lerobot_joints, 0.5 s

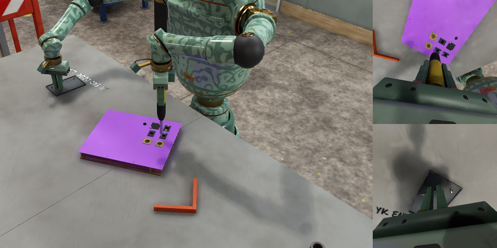R joints 76 60 -92 75 -118 78 -45, 502 -448 22, 0 0 -100, 64 -77 0, 9. L joints 113 33 -107 118 124 -92 65, 411 117 210, 0 1 -100, -70 -72 -1, 30. Torso joints 304. Base. Camera 1139 922 972, -57 -53 -63, -71 71 4
{"right_j1.pos": 75.7, "right_j2.pos": 59.7, "right_j3.pos": -91.9, "right_j4.pos": 75.0, "right_j5.pos": -118.3, "right_j6.pos": 78.5, "right_j7.pos": -45.1, "right_grip.pos": 8, "left_j1.pos": 112.8, "left_j2.pos": 33.4, "left_j3.pos": -106.8, "left_j4.pos": 118.0, "left_j5.pos": 123.9, "left_j6.pos": -92.2, "left_j7.pos": 65.5, "left_grip.pos": 27, "t1.pos": 303.6, "forward.pos": 0.0, "left.pos": 0.0, "turn_left.pos": 0.0}

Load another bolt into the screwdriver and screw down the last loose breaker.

{"right_j1.pos": 74.2, "right_j2.pos": 59.0, "right_j3.pos": -91.6, "right_j4.pos": 73.8, "right_j5.pos": -117.9, "right_j6.pos": 76.6, "right_j7.pos": -44.5, "right_grip.pos": 9, "left_j1.pos": 112.9, "left_j2.pos": 33.2, "left_j3.pos": -106.8, "left_j4.pos": 117.8, "left_j5.pos": 124.1, "left_j6.pos": -92.3, "left_j7.pos": 65.5, "left_grip.pos": 18, "t1.pos": 303.6, "forward.pos": 0.0, "left.pos": -0.1, "turn_left.pos": 0.0}
